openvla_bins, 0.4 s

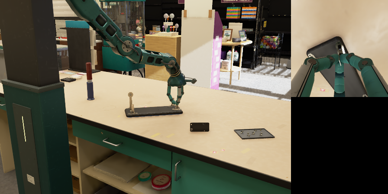R 166 26 1577, 1 96 29, -72 21 -67, 1, tips 0 -9 152, 8 4 153, -8 5 153. Base. Camera 543, -1 -96 -28

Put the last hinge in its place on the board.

128 130 128 128 115 124 0 128 128 128 128 128 128 128 128 128 128 128 128
